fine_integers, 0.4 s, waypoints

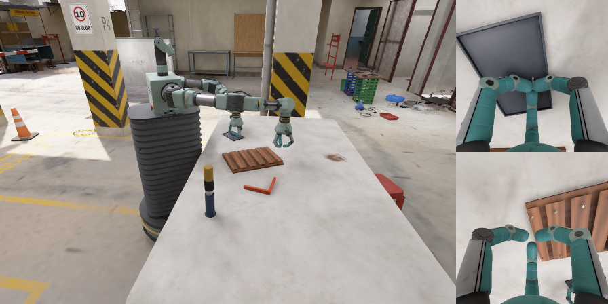R 563 -522 101, 0 0 -100, -67 75 0, 13, tips 0 -15 132, 12 7 132, -13 7 133. L 481 -88 1, 4 2 -100, 87 49 5, 2, tips 0 10 131, 7 -4 130, -8 -4 130. Base. Camera -172 -1520 702, 33 82 -47, 93 -38 0
56316,-52170,10126,-11194,29351,11,1310,0,-1493,13241,1240,701,13247,-1264,705,13261,48082,-8819,124,15678,26913,609,185,0,993,13069,696,-394,13039,-764,-446,13014,0,0,0

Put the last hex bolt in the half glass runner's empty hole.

56315,-52170,10127,-11194,29353,6,1342,0,-1525,13214,1213,735,13273,-1299,765,13311,48029,-8842,510,15782,26874,617,39,0,818,13054,545,-310,12941,-642,-355,12919,-1,1,-1
